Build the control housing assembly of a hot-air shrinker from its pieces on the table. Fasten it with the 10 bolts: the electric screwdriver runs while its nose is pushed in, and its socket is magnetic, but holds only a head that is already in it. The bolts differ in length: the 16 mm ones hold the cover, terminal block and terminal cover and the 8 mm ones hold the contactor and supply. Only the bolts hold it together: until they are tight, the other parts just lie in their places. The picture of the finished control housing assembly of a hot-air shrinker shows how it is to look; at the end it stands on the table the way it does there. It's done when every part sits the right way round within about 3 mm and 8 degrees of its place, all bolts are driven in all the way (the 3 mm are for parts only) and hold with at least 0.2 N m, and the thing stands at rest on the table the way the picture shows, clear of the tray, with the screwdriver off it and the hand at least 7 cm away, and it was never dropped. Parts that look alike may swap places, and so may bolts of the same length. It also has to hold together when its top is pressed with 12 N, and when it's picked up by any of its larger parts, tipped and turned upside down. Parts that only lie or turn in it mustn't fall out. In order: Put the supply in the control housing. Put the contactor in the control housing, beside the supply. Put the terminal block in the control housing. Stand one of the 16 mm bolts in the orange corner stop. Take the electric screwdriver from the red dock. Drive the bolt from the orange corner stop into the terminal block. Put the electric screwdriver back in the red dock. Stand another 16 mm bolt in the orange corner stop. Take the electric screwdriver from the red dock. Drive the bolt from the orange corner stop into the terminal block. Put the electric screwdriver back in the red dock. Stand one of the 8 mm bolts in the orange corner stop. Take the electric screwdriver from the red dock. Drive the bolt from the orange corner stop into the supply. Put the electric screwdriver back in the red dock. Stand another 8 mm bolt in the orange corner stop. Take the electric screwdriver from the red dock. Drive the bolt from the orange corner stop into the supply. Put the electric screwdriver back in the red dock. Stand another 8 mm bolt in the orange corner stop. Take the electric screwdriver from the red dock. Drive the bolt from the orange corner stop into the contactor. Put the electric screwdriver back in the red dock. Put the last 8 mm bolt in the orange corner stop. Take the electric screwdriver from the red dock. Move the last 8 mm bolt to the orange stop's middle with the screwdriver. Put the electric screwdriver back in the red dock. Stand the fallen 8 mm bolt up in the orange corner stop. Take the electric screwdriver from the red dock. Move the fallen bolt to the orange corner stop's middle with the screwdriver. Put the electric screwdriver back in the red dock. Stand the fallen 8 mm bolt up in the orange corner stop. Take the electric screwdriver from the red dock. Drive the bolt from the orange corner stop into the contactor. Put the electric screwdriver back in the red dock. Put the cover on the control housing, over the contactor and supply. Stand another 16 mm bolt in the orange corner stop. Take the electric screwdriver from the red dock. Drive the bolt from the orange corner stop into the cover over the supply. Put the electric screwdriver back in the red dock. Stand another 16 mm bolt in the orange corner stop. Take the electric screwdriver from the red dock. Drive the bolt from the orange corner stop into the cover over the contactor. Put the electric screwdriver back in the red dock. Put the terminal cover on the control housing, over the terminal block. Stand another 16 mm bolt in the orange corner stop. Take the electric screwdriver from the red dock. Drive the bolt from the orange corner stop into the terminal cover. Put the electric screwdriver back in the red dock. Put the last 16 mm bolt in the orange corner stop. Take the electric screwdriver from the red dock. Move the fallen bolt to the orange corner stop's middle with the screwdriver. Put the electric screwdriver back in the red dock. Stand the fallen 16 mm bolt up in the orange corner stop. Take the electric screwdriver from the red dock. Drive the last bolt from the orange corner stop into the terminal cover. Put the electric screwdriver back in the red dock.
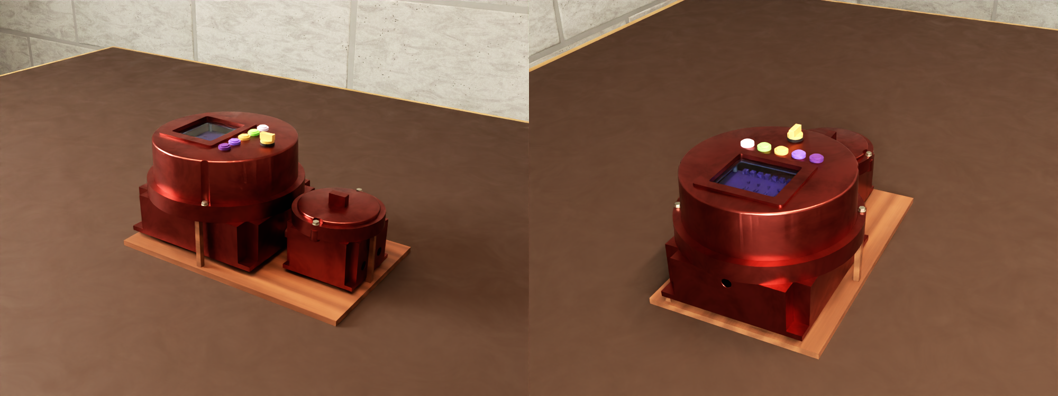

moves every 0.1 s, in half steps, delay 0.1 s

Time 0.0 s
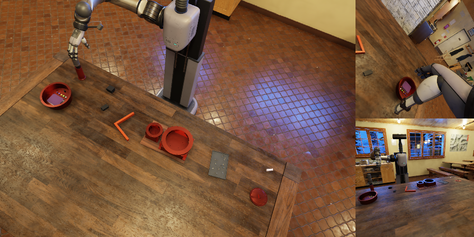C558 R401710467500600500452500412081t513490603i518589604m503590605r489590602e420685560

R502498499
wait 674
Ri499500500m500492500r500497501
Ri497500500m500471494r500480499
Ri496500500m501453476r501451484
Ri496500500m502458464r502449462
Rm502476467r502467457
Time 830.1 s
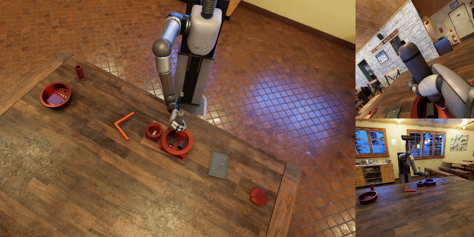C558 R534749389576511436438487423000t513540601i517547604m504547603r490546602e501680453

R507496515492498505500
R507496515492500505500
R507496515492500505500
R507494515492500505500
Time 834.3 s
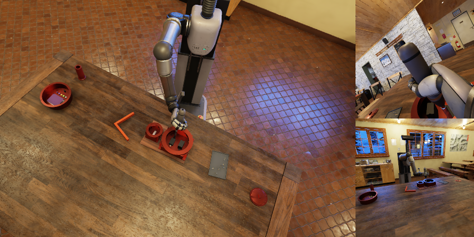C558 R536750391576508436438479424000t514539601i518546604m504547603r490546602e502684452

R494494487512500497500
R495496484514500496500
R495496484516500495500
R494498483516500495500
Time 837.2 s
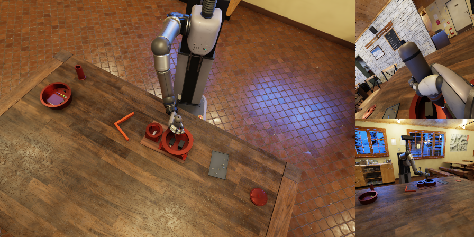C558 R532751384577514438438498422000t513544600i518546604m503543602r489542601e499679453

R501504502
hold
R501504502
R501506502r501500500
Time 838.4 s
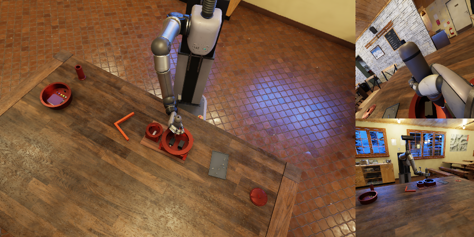C558 R532751384577514438438498422000t513543600i518546604m503543602r490543602e499680453

hold
Ri499480490
hold
hold
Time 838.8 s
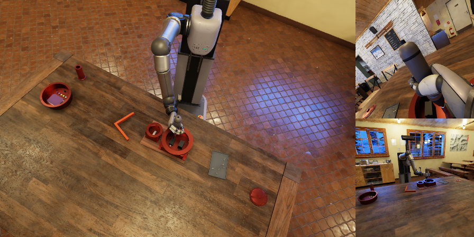C558 R532751384577514438438498422000t513543600i518547604m503543602r490543602e499680453

Ri499480489
R501506502
hold
hold
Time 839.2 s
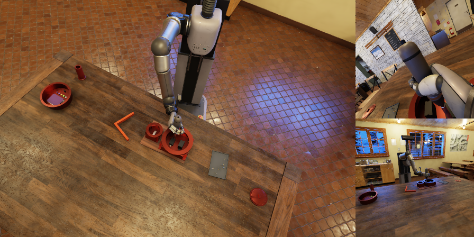C558 R532751384577514438438498422000t513543600i518546604m503542602r490543602e499680453

hold
hold
Rr499500500
R502506499t507517490
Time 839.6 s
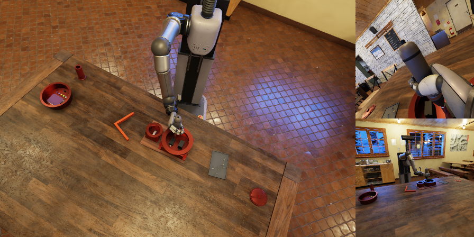C558 R532752384577514438438498422000t513543600i518546604m503542602r490543602e499680453

hold
hold
R501504502t506516491r501500500
hold
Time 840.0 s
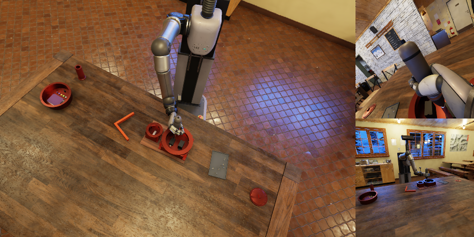C558 R532752384578514438438498422000t513543600i518546604m503542602r489544602e500680453

R501506502
Rr500498499
Ri499479489
hold
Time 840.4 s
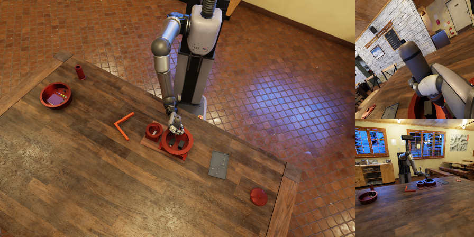C558 R532752384577514438438498422000t513543600i518546604m503542602r490543602e500681453

Rr500499500
hold
Rr500500501
Rr500501500
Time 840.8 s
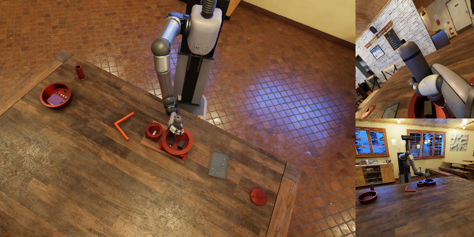C558 R532752384577514438438498422000t513543600i517547604m503542602r489543602e500681453

Rr500501500e409544524
hold
Rt506516492r501498499
R498500501
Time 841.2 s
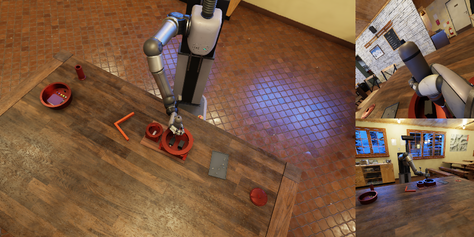C558 R532752384577514438437498422000t513543600i517546604m503542602r489544602e490684456

R503498501
R503492501t507517491i499479488
R501488502r499500500
R502482503
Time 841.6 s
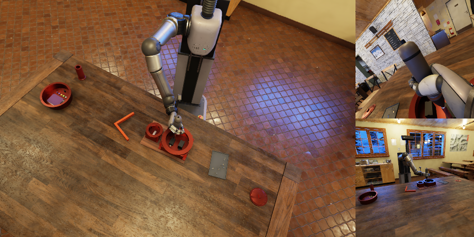C558 R532751384577514438438499422000t513543600i518546604m503542601r490543601e488684456

R502470503
R503452505
R501438506
R502432503
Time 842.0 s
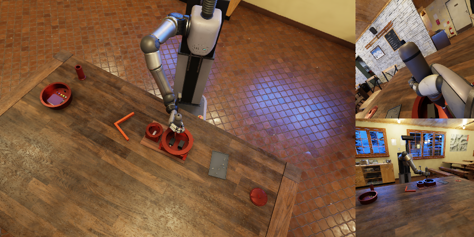C558 R532746385577513438438499422000t513543600i518546604m503542601r489544602e487681458

R501438502
R504456502
R504474502
hold
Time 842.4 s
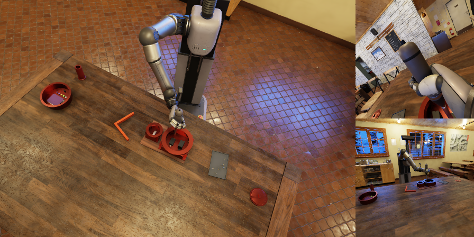C558 R532736385577513438438499422000t513543600i518546604m503542601r489544602e485673461

hold
hold
hold
hold
Ri499479488
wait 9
Rr501500500
hold
hold
hold
hold
hold
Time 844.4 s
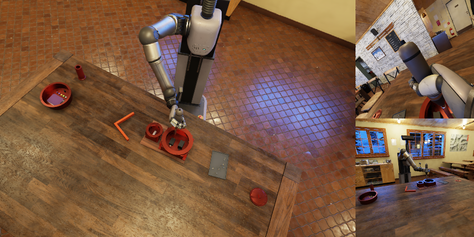C558 R533736385577513438438499422000t513543600i517546604m503542601r490545602e485673461

hold
hold
Rt508516491
hold
Rr500500501
hold
hold
Rr500498499
hold
hold
hold
hold
hold
Rt509516492
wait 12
Rr500500501
hold
hold
Rr500501500
hold
hold
R496496505501502502500t509512495i499482491m500500501r500498499
R485492509501506502500t508509497i499485493m500501501
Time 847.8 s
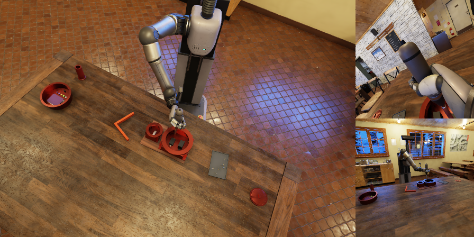C558 R533736385577513438438499422000t513543600i517546604m503542601r490546603e485673461

R468488517501512502500t507507497i499487494m500502501
R448482525500518500500t505507497r500499500
R428478535500524500500t504506498i496489495m500502501r500501500
R409476543500530500500i499490496m500502501r500501501
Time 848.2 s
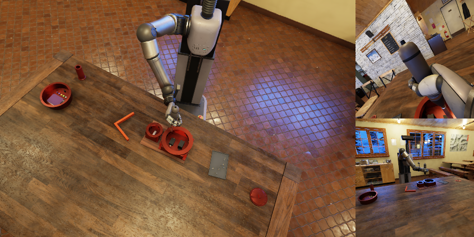C558 R525734388572513432431499427000t514540601i517546604m503544603r490545603e483671464

R397478547501534502500t505507498r500502501
R393480548500536500500i501491496r500501500
R392484546500536500500t505507497e459482547
R393488543500536500500r500499500
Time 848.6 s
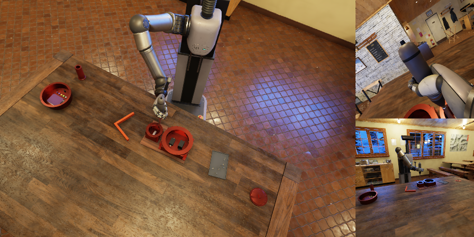C558 R506731396556513418418499443000t514539602i517546604m503545603r489546603e474667472

R393492543501536502500t505506498
R393498543501536502500
R394500545500538500500
R392504546500538500500t504506498r500501500
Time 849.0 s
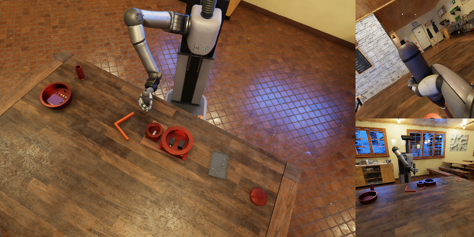C558 R486730403537513408407499462000t514539602i518546604m503545603r489546603e467665481

R393504548500538500500i499492497m500501500
R395506551501536502500
R396504553501536502500r500499499
R397504554501538502500r500498499
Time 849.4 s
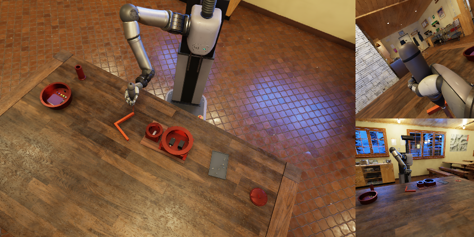C558 R466732412515513402401499484000t514539602i518546604m503546603r489547603e462666489

R399502558500538500500
R401500564500538500500r500500501e485496537
R404496569500538500500
R408492569500538500500
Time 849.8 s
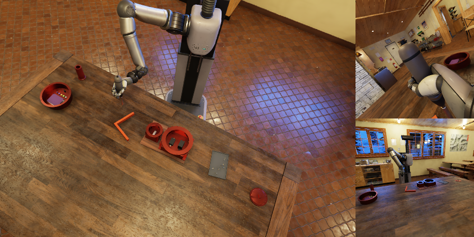C558 R447732423492513401400500508000t514539602i518546604m503546603r489546603e458666496

R414490570500540500500
R417490575500540500500
R419488581502538499500e509474518
R416486585503538501500e520464502
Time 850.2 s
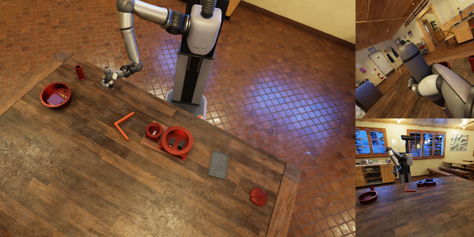C558 R430732436469513406405500531000t514539602i518546604m503546603r489546604e457664503

R415484583501538502500r500500499e530460484
R417484582500538500500e532464476
R417484582500540500500e529470475
R416484580500540500500r500499500
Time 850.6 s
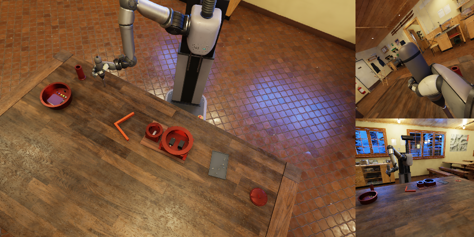C558 R415730452449513415414500551000t514539602i518546604m503546603r489546603e461658502

R416486580502540499500e511490491
R415488579502538499500e510494486
R415488579502538499500t503507498
R414488577500538500500
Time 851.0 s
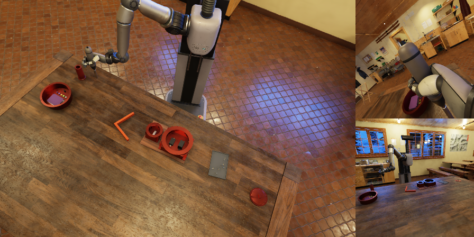C558 R399728467430513429429500570000t514539602i518546604m503546603r489546603e463656500

R414488577500538500500
R413488580502540499500t504506498
R418488577502538499500
R426486567502534499500
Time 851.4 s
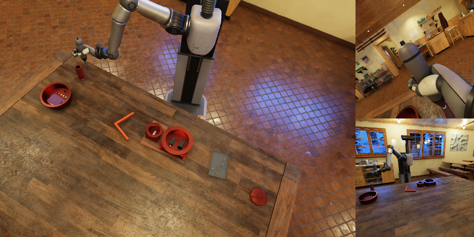C558 R382727482416513448447501585000t514539602i518546604m503546603r489546603e461657501

R439488554502528499500
R454490540500520500500
R471492525500514500500
R487492513
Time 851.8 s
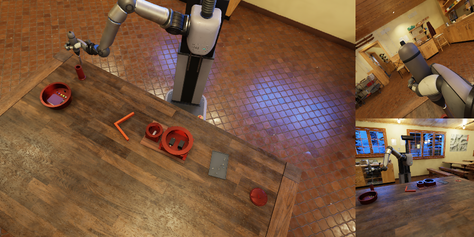C558 R371726492409513462462501592000t514539602i518546604m503546603r489546603e459661502

Rt503507498
hold
hold
R502496499501500497500
Rt504507497
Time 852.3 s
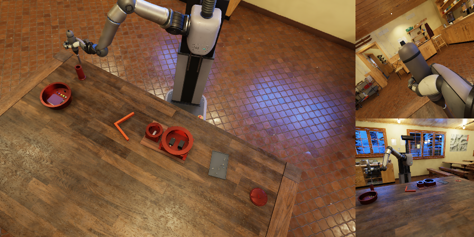C558 R370725493408513464464501593000t513539602i518546604m503546603r489546603e458661502

hold
hold
hold
hold
Rt503507498
hold
hold
hold
Ri499492497
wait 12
Rt503508497
hold
hold
R503498501
R495504496
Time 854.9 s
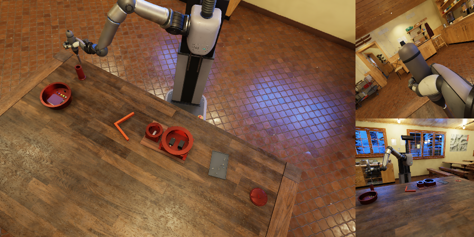C558 R370725493408514464464501593000t513539602i517547604m503546603r489546603e459661502

R486512492
R479522489500500500500
R479528489
R487534494
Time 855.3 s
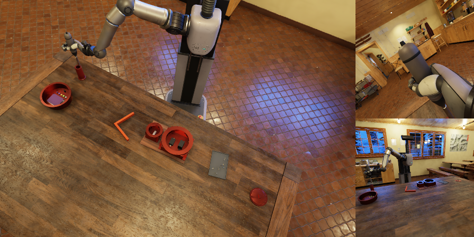C558 R367729492408514464464501593000t513539602i517547604m503546603r489546603e457664502

R495540496
R501548497
R502554499
R503556501
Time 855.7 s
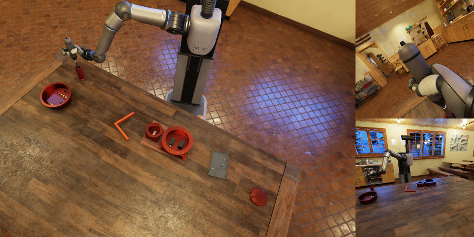C558 R365737491408513464464501593000t513539602i517547604m503546603r489546603e453672503

R504556500i499492497
R504548500
R504542500
R503526501
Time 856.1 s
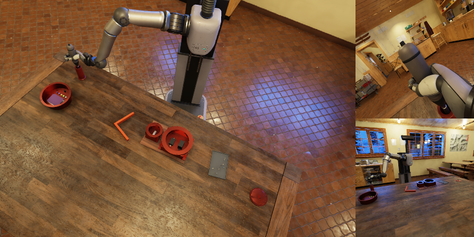C558 R365747491408513464464501593000t513539602i517547604m503546603r489546603e450681504

Ri500492497
hold
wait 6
R503500501
R504504502
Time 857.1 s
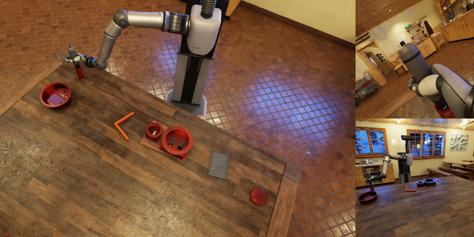C558 R365750491408513464464501593000t513539602i517547604m503546603r489546603e450685505

R504508502
R503508501
R503510501
R503510501
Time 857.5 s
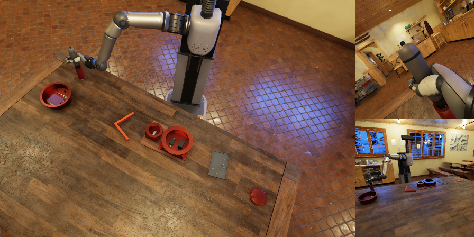C558 R365751491408513464464501593000t513539602i517547604m503546603r489546603e449686506

R504510502
R503508501
R503508501
R503508501
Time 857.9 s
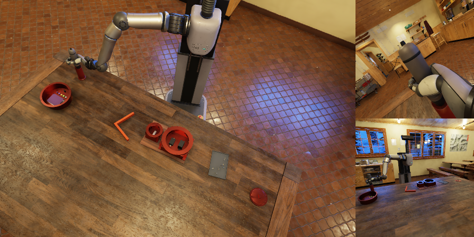C558 R365754491408513464464501593000t513539602i517547604m503546603r489546603e449689506

R503496501
Rt503508497
hold
hold
